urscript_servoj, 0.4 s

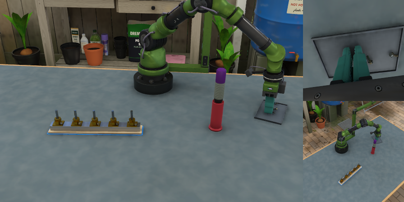R joints -48 46 29 90 -43 55 2, 178 454 17, 1 5 -100, -95 33 1, 8. Camera 1293 145 668, -86 -10 -50, -11 99 -1
servoj([-0.8372, 0.8102, 0.5119, 1.5761, -0.7457, 0.9684, 0.0358])
rq_move(233)

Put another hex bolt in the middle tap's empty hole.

servoj([-0.8139, 0.7762, 0.5265, 1.5691, -0.7198, 1.0079, 0.0223])
rq_move(255)
